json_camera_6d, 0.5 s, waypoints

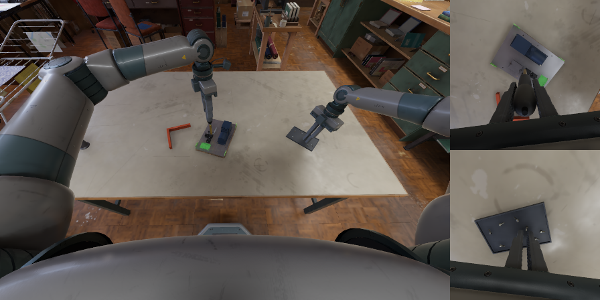R 428 -57 782, -19 61 77, 42 76 -50, 9. L -74 -168 664, 0 54 84, 41 77 -50, 34. Base. Head -1 56. Camera 646, 0 -55 -84
{"right": {"position": [0.428, -0.057, 0.782], "rotation": [0.886, -0.229, 0.403, 0.423, 0.757, -0.499], "gripper": 0.009}, "left": {"position": [-0.074, -0.168, 0.664], "rotation": [0.913, -0.344, 0.221, 0.409, 0.766, -0.496], "gripper": 0.034}, "base": [0.000, 0.000, 0.000], "head": [-0.009, 0.986]}

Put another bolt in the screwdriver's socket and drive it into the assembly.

{"right": {"position": [0.428, -0.054, 0.786], "rotation": [0.888, -0.225, 0.401, 0.418, 0.758, -0.500], "gripper": 0.010}, "left": {"position": [-0.074, -0.169, 0.663], "rotation": [0.913, -0.345, 0.219, 0.409, 0.769, -0.492], "gripper": 0.024}, "base": [0.000, 0.000, 0.000], "head": [-0.011, 0.986]}
